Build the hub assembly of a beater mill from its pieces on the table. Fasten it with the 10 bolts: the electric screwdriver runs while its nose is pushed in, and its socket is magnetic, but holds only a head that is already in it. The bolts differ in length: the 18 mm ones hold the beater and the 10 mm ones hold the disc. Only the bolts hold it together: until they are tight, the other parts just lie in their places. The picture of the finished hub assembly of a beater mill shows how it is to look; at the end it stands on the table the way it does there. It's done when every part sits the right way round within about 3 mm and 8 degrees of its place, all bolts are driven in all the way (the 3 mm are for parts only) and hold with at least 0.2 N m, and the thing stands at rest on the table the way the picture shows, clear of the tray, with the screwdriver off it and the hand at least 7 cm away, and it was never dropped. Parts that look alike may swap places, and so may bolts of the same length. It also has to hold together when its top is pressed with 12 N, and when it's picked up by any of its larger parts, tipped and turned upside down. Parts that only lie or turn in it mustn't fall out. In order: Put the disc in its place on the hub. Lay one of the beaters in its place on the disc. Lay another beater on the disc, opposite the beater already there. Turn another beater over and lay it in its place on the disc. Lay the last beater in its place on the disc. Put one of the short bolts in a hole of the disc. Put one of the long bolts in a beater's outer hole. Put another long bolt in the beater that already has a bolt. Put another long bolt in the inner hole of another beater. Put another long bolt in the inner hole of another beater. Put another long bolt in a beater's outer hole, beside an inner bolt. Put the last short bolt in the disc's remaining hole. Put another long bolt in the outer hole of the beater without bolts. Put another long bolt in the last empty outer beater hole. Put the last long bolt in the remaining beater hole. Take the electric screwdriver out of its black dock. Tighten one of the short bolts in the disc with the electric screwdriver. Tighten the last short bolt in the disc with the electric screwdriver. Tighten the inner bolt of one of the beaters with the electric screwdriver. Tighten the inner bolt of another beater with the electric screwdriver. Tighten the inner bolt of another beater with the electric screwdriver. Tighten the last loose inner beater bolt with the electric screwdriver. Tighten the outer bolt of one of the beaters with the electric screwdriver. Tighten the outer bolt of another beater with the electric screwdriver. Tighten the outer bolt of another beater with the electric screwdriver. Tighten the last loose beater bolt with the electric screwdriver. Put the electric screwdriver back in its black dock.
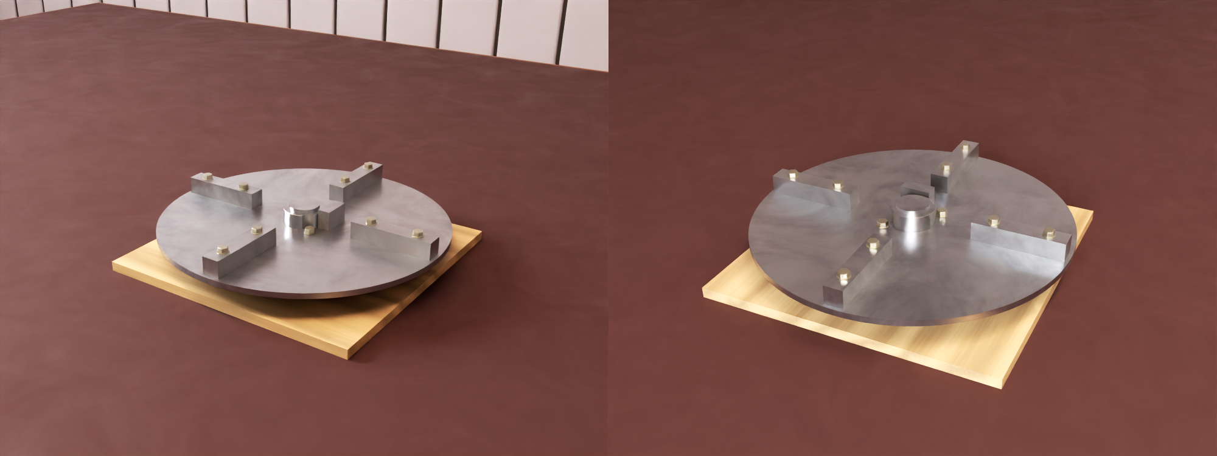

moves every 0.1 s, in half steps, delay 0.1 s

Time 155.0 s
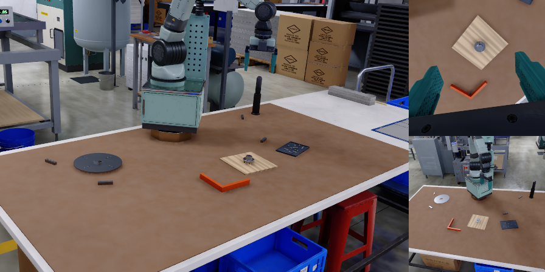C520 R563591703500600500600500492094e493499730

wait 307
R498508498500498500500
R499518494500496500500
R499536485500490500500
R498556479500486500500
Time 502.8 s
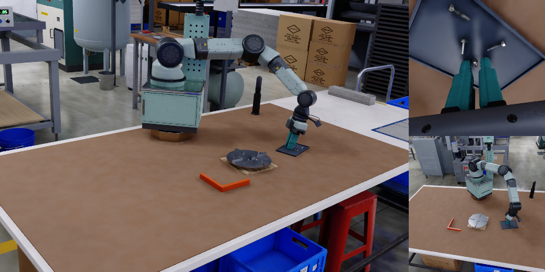C520 R609679725478597495521500402012e560578760

hold
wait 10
R500498500
R500494500
R500492500500498500500
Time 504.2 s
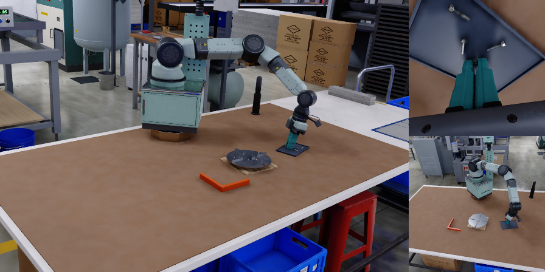C520 R609679725478598495521500402006e560578760

R500490500500492500500
R500490500500484502500
R498492500500478502500
R498496500500472500500
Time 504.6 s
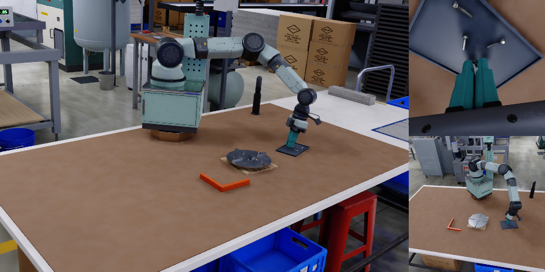C520 R609677725478597494527500404006e560577761

R500498500500466500500
R500498500500464500500e498480498
R498500500500466500500
R500500498500466500500
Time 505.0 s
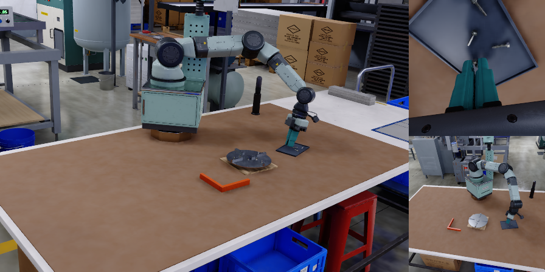C520 R608677725480597489549500413006e559574762

R500500500500464500500
R500500500500464500500
R500500500500464500500e496480499
R502500500500464500500
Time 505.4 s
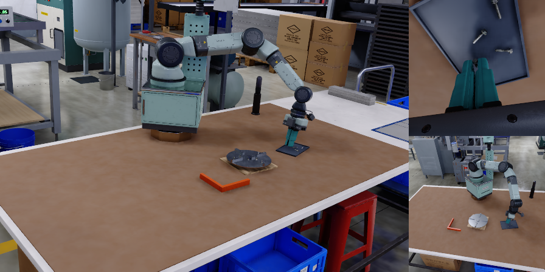C520 R608677725483597485570501429006e559571763

R502500498500464500500
R500500500500464500500
R502498502500464498500
R502500502500466500500
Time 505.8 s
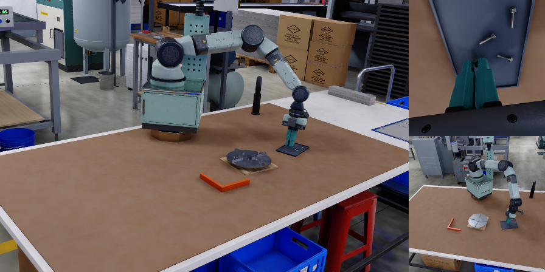C520 R608677725488597481587501450006e558567762

R502500502500466500500
R502502500500468500500
R502502500498470500500
R500506502500478500500
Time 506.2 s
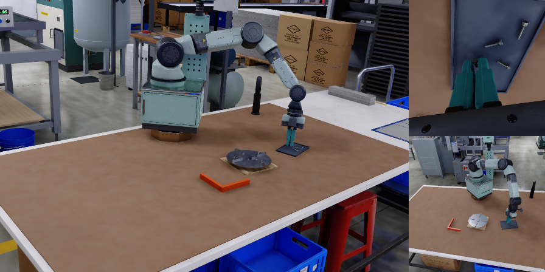C520 R609677725494597479596500474006e558564762

R500508502500486500500
R500508500500492500500
R500506500
hold
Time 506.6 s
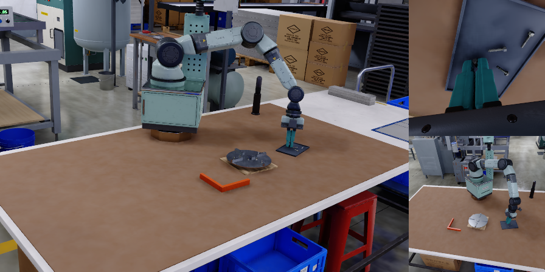C520 R609678726496597478599500486006e557564762

hold
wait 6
R500502500
hold
R500502500
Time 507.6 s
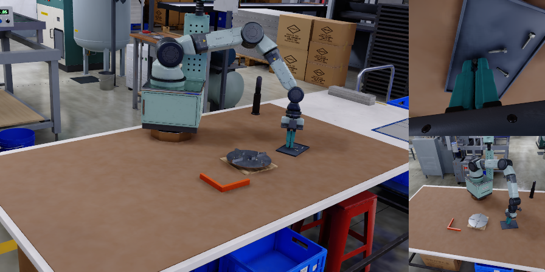C520 R609679726496597478599500486006e558564762

R500502500
R500504500
hold
hold
hold
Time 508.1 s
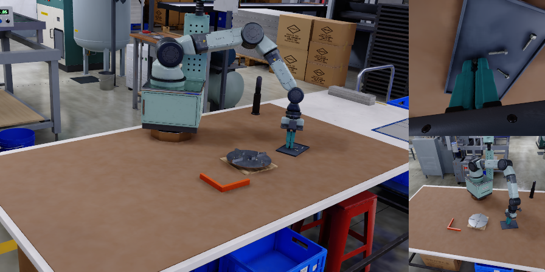C520 R609679726496597478599500486006e558565762

hold
hold
hold
hold
R500500500500500500514
R500500500500500500505
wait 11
R500496500
R500492500
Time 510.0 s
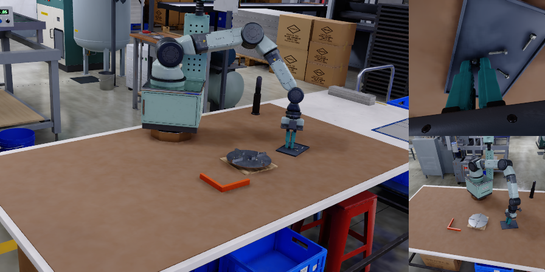C520 R609679726496597478599500486011e558565762

R500484500
R498478500
R500478498502500498500
R500486498
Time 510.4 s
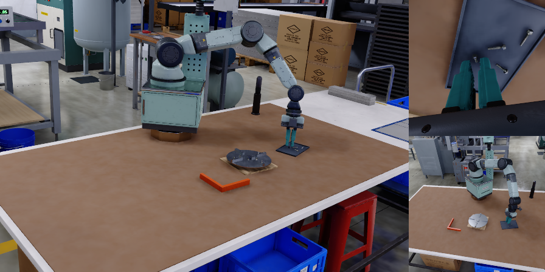C520 R609676726496597478599500486011e557562762

hold
R500502500502500500500
R500504498
hold
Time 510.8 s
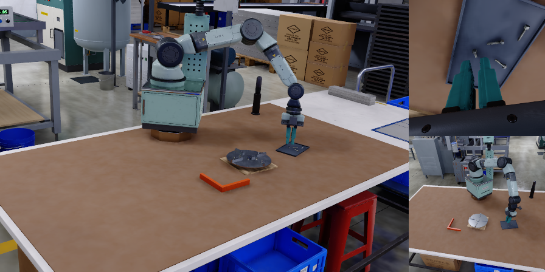C520 R609675725497598479599500486011e557560761

hold
hold
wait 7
Re500492478
Re500486457
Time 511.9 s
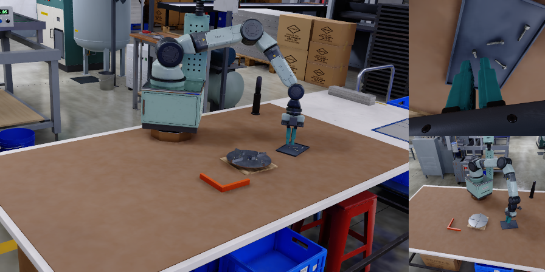C520 R609675725497598479599500486011e557560760

R500500500e500484451
Re499488453
Re497490453
Re497494453
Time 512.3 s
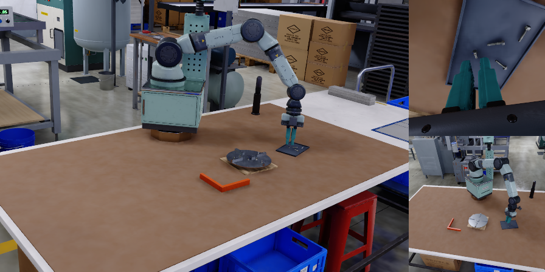C520 R609675725497598479599500486011e557558751

Re497496453
Re496498450
Re496502450
R500500500494500501500e498506471
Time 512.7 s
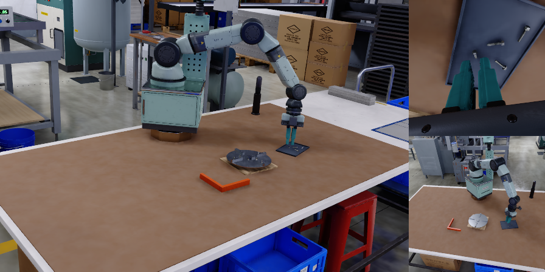C520 R609675725497598479599500486011e556557741

R500502500483500503500
R500504502475500503500
R500502502469500504500
R500502502466500505500
